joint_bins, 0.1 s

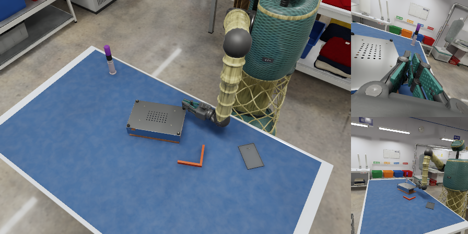R joints 119 -6 4 120 113 83 2, 507 -375 899, -26 -96 -12, -97 26 -1, 6. Torso joints 642. Base. Camera 1462 -102 2132, -56 -20 -81, -32 95 -1

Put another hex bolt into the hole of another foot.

127 128 128 127 128 128 128 1 128 128 128 128
